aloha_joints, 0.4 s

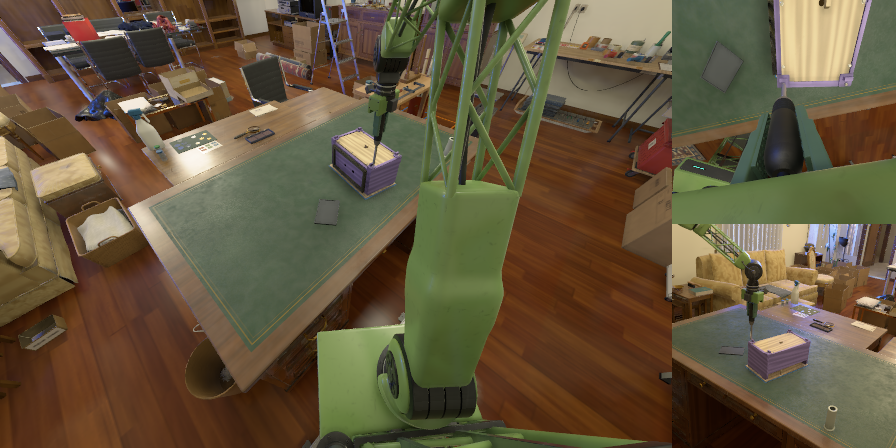R joints 3 26 102 0 51 135, 793 -40 313, 0 0 -100, 67 -74 0, 30. Torso joints 580. Base. Head -5 50. Camera 17 188 737, 64 -6 -77, -9 -100 0
[0.054, 0.448, 1.788, 0.004, 0.898, 2.351, 0.28, 0.580, 0.000, 0.000, 0.000, -0.088, 0.874]

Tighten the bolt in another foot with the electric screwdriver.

[0.054, 0.456, 1.800, 0.002, 0.878, 2.354, 0.19, 0.580, 0.000, 0.000, 0.000, -0.089, 0.874]
